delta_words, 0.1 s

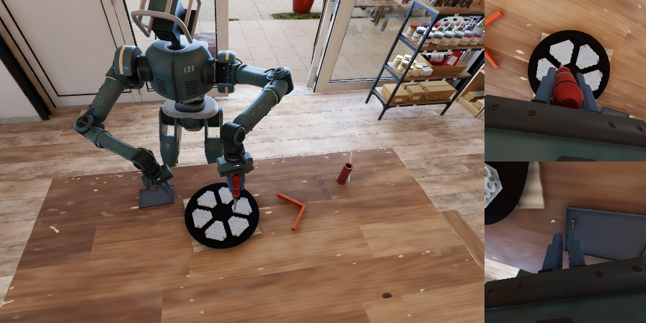R -283 924 639, 25 97 5, -85 24 -46, 10. L 8 728 520, 7 97 -24, -95 0 -31, 30. Base. Camera 983, 3 75 66, 100 -4 0

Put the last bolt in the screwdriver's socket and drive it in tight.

R down 7 away 1 tipnear 1 cw 10 tipleft 9 L right 34 down 9 near 14 cw 4 close 30 B500500500
